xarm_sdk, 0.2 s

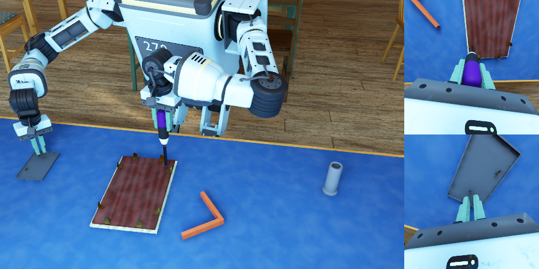R 462 -344 35, 1 1 -100, 87 -50 0, 10. L 362 112 208, -1 0 -100, 0 -100 0, 32. Base. Camera 1200 628 878, -74 -34 -59, -42 91 0
right.set_servo_cartesian([461.7, -343.8, 35.3, 179.8, -0.4, 60.0])
right.set_gripper_position(79)
left.set_servo_cartesian([361.5, 112.0, 208.4, -179.8, 0.5, -0.1])
left.set_gripper_position(246)
base.move(0.0, 0.0, 0.0)

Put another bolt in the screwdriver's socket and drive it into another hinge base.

right.set_servo_cartesian([461.6, -343.8, 35.3, 179.8, -0.4, 60.0])
left.set_servo_cartesian([359.1, 112.2, 206.2, -179.8, 0.5, -0.1])
left.set_gripper_position(0)
